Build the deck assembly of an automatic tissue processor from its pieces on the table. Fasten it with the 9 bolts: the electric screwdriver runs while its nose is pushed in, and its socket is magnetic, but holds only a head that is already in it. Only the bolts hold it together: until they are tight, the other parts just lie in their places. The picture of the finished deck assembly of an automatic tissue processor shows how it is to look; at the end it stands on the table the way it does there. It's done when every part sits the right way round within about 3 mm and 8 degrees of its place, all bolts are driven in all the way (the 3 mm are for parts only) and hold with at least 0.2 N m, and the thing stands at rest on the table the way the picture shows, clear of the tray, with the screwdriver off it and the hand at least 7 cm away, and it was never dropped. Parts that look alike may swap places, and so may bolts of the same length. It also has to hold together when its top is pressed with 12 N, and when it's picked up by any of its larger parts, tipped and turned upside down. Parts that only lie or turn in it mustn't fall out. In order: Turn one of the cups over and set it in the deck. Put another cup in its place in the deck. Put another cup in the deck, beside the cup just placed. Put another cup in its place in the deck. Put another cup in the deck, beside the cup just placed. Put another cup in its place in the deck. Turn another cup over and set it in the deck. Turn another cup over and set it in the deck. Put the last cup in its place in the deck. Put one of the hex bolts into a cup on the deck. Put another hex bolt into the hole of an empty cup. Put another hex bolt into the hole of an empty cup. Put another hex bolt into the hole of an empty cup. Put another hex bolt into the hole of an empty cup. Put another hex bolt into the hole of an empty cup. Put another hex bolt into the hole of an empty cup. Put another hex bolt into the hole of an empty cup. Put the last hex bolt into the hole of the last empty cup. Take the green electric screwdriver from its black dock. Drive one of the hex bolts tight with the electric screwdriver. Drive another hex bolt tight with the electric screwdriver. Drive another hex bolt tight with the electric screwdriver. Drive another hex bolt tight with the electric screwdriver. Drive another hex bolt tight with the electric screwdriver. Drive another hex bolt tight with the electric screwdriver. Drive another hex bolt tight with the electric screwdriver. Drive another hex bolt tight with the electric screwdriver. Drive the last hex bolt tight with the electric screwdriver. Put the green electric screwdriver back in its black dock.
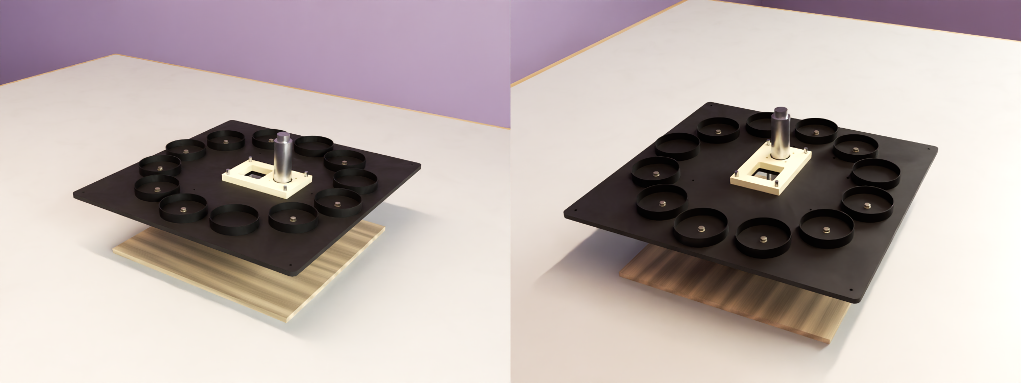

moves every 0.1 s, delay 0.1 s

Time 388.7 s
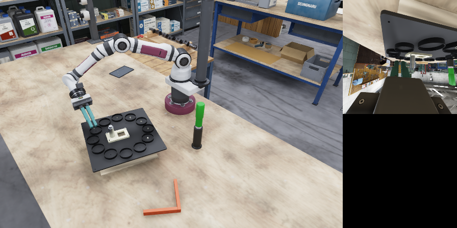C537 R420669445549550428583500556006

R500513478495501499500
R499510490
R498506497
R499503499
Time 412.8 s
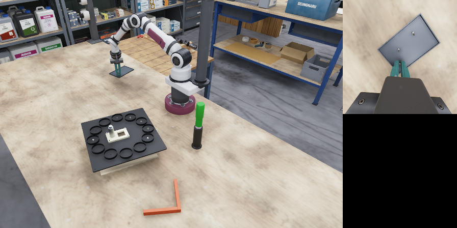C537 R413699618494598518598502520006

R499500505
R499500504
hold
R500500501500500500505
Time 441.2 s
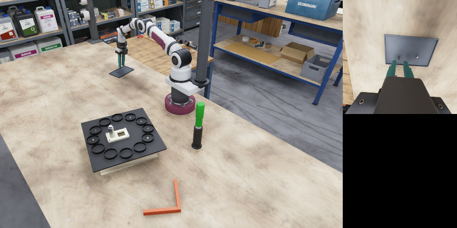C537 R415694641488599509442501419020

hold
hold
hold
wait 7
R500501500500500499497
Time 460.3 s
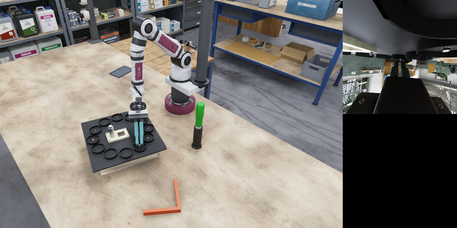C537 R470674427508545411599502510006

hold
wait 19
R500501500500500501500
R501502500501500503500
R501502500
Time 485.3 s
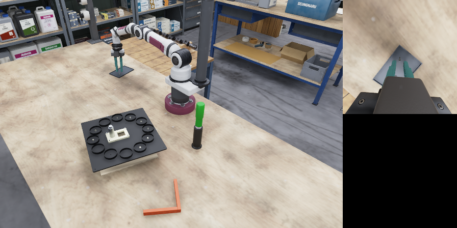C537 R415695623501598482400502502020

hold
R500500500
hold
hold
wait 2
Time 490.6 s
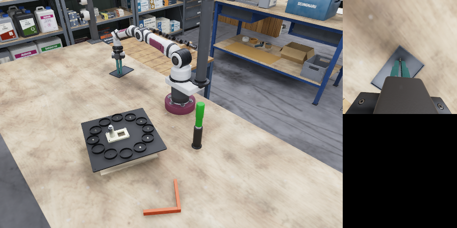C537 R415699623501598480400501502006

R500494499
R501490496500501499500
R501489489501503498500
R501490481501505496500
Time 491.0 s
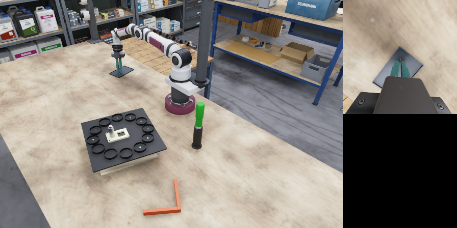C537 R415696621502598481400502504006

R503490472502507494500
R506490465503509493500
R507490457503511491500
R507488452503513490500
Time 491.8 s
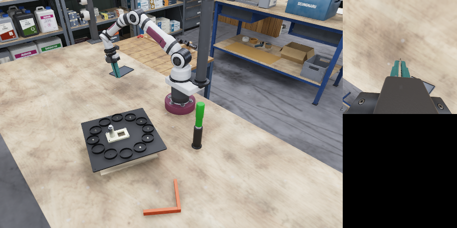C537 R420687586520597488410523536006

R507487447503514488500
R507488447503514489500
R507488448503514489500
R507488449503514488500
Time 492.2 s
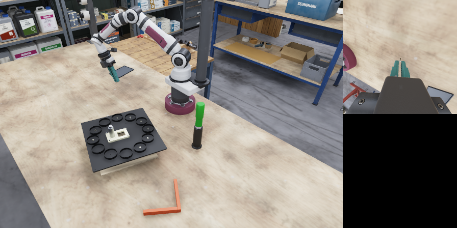C537 R423681563533594489424534555006

R507488448503515488500
R507488447503515489500
R507488447503514489500
R507489447503514488500
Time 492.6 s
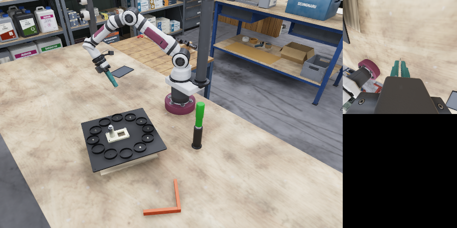C537 R426676541545588486443540572006

R507489448503514488500
R506488448503514489500
R506487446503515489500
R506487445503515489500
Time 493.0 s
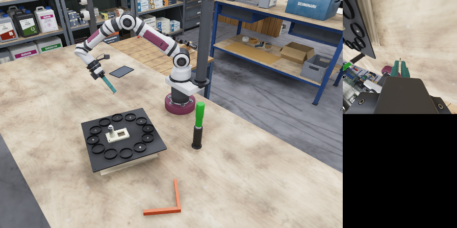C537 R429670518556581482466543584006

R507487447503514489500
R508487449503514489500
R507488448503515489500
R506488448503515489500
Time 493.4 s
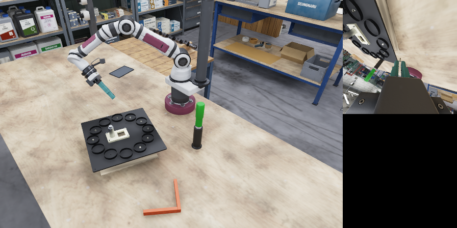C537 R432665496564573475491540591006

R507488448503515489500
R507488448503515489500
R506487447503515489500
R505487447503515489500
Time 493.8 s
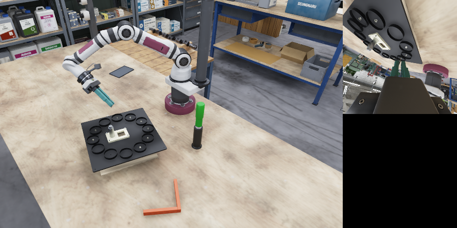C537 R436660474568564465516533593006

R506487446503515489500
R506488446503515489500
R506492447503515489500
R506499447503515489500
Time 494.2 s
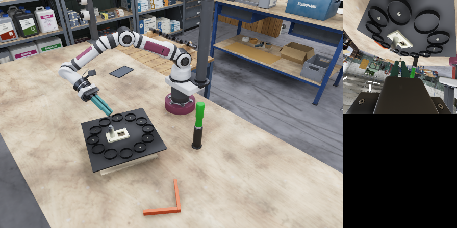C537 R438655451570556455540522589006

R506510449503514490500
R504520452502514491500
R504526455502514491500
R504529459502512492500
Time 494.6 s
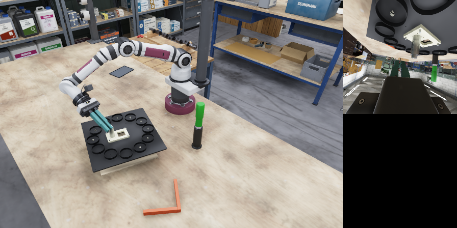C537 R441661430568548445558510581006

R502529467502510494500
R501525477501508496500
R500517488
R499510495
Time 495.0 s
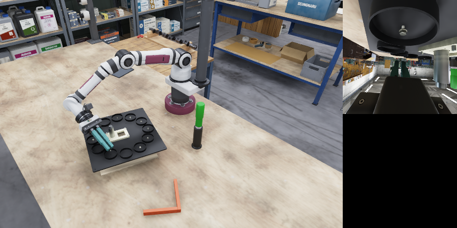C537 R443672418566544439568502574006

R499505498
R499502499500501500500
hold
hold
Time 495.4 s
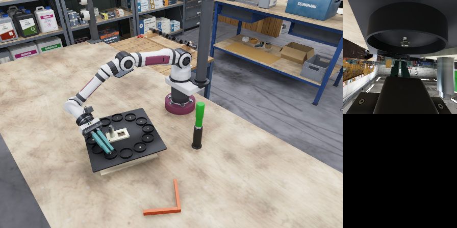C537 R443674417565544438568502573006

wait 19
R500500501500500501500
R500501501501500502500
R500502501502500503500
hold
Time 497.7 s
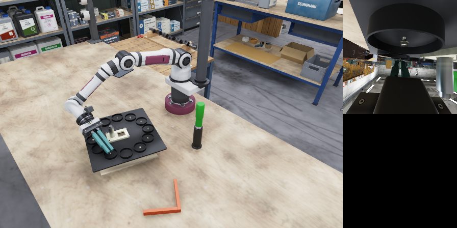C537 R443674417564545438569502573006

R500501500
hold
R500501500
hold
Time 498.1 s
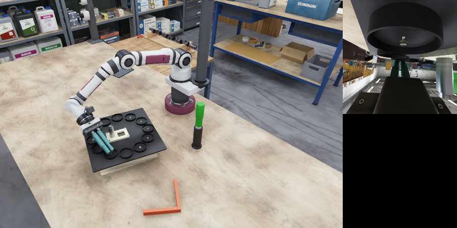C537 R443675417563547439569503573006

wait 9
R500500500498500501500
R500501500497500501500
hold
R500502500
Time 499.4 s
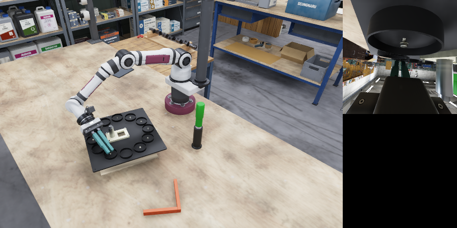C537 R443675417563546437569505573006

hold
R500501500
R500501500
R500501500
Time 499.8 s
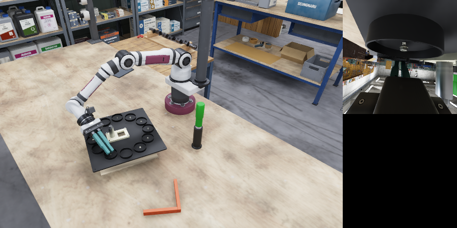C537 R443675417563546437569505573006

R500501500502500499500
R499500500502500498500
R499500500501500499500
hold
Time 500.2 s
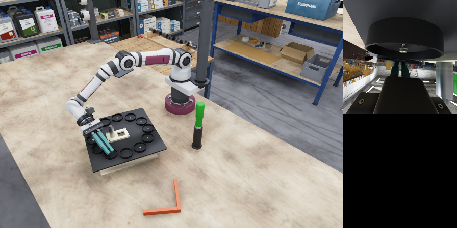C537 R442676417563546438569503573006

R501501500
R501502500
R500502500
R500502500
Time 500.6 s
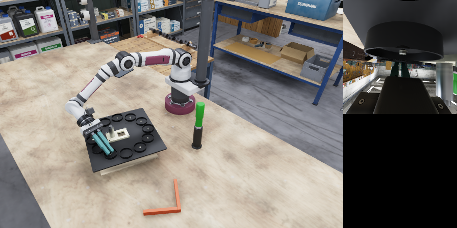C537 R443676417563546438569503573006

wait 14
R500501500500500500506
hold
hold
R500500500
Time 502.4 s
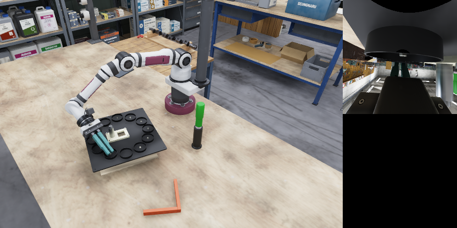C537 R442677418563546438569503573010

hold
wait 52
R500499500
R500498500
R501494500
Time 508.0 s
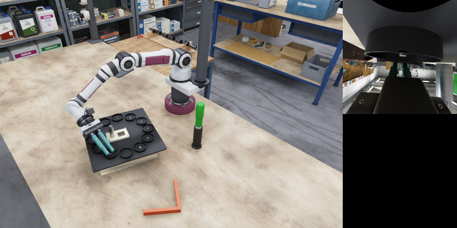C537 R442676418563546438569503573012

R502488501500499501540
R507482503500496503540
R513477505499493506540
R519477509498490509531
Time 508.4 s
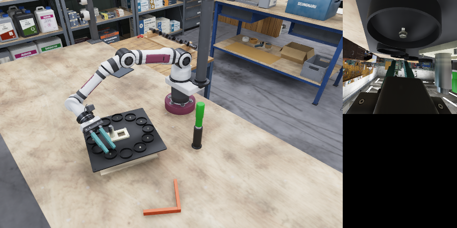C537 R444672418564548439567504574029

R523481512497487511500
R525484512497486513500
R526486511497486513500
R526487511497485512500
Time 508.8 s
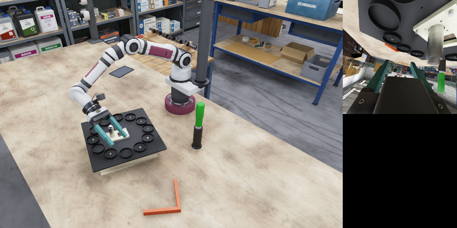C537 R453663422564556447553518583060

R526487512497485512500
R526488512497485513500
R526488511498485513500
R526487511498485513500
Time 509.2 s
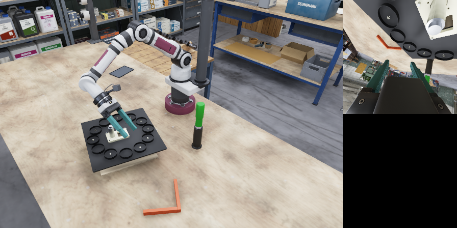C537 R464657427562566457530531590060

R526486512497485512500
R526486512497485512500
R527487511498486513500
R528488511498486513500
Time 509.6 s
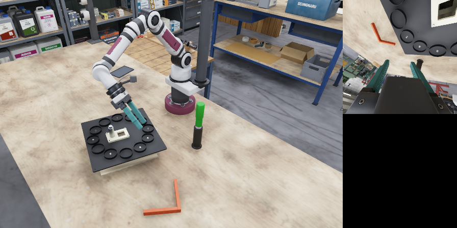C537 R476651432556576466504538592060

R528487511497485512500
R526486511497485512500
R525487511498486512500
R526487512498486512500
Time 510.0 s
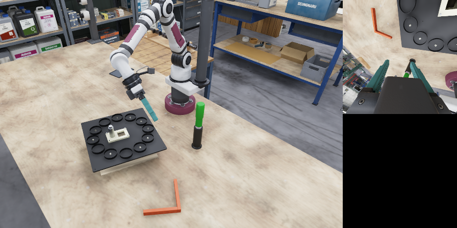C537 R488646437546584473477541588060

R528486512497486513500
R528486511497486513500
R527487511497486512500
R526487512497485512500
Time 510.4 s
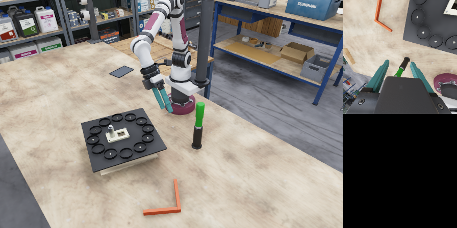C537 R500640442534591477452537580060

R526486512498486512500
R526486511498486512500
R527486511497486512500
R527488511497486513500
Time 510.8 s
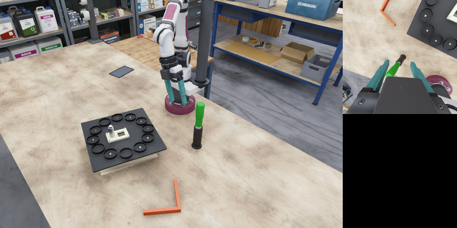C537 R511634447520596479431529566060

R526490511497486512500
R526495511497486512500
R527499511497486512500
R527505511498486512500
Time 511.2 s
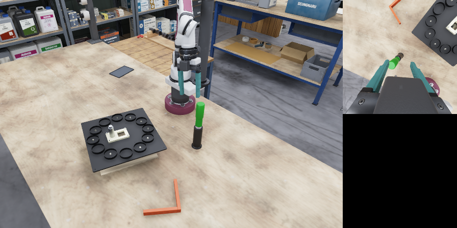C537 R521631452507597477416519551060

R525510509498487511500
R518517505498490508500
R511523500499494504500
R505525496500497502500
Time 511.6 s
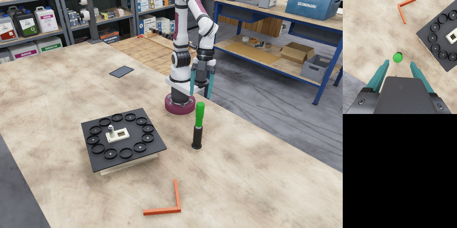C537 R532635457493596472405503532060

R502524494
R500518496
R499511497
hold
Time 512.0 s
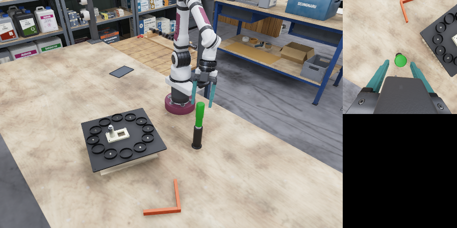C537 R533645455492596472404501529060

R500501499
hold
R500500500
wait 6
R500502500500500500486
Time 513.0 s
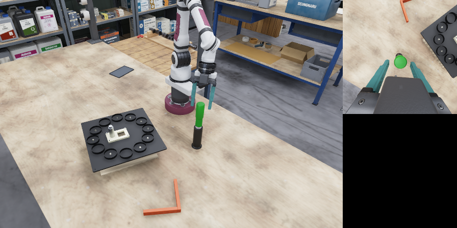C537 R533646454492596472404501529060

R500505499
R499509497
R498515496
R498518496
